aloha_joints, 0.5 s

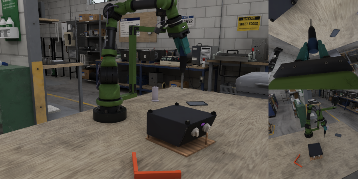R joints 46 -17 50 102 7 93 -92, 314 163 339, 18 37 -91, -90 44 1, 34. Camera 821 -805 378, -62 76 -20, 77 64 0
[0.812, -0.294, 0.870, 1.785, 0.115, 1.627, -1.609, 0.36]

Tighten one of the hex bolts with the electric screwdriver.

[0.909, -0.338, 0.790, 1.846, 0.129, 1.525, -1.393, 0.01]
